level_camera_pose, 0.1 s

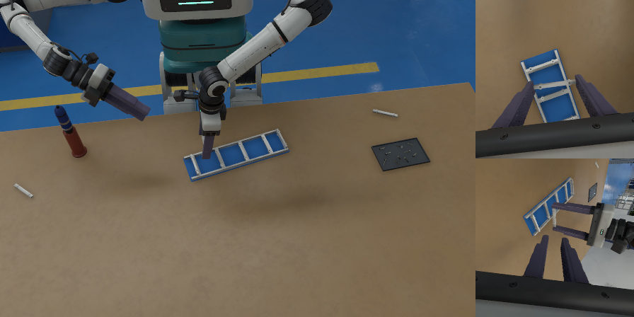R -314 966 937, 79 57 -21, 55 -82 -15, 24. L -150 1077 912, -19 98 5, -14 -8 99, 77. Base. Camera 1920, -4 78 62, 100 5 0
R421742484579557479555418485024 L462769478481598505486492599077 B500500500

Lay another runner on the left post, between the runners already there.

L470776478496600502472497596073
